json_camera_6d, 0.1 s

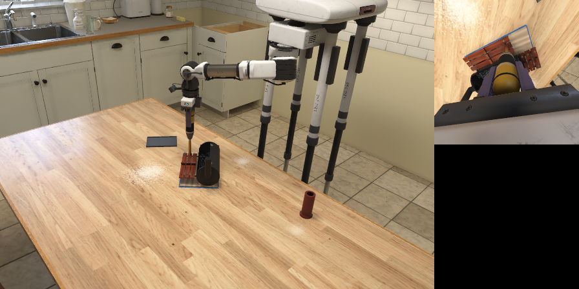R -114 -95 1534, -4 87 50, 22 -48 85, 36. Base. Camera 891, 4 -87 -50
{"arm": {"position": [-0.114, -0.095, 1.534], "rotation": [-0.975, -0.143, 0.172, 0.220, -0.478, 0.851], "gripper": 0.036}, "base": [0.000, 0.000, 0.000]}

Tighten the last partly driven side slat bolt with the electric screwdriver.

{"arm": {"position": [-0.115, -0.104, 1.528], "rotation": [-0.975, -0.143, 0.172, 0.220, -0.478, 0.850], "gripper": 0.000}, "base": [0.000, 0.000, 0.000]}
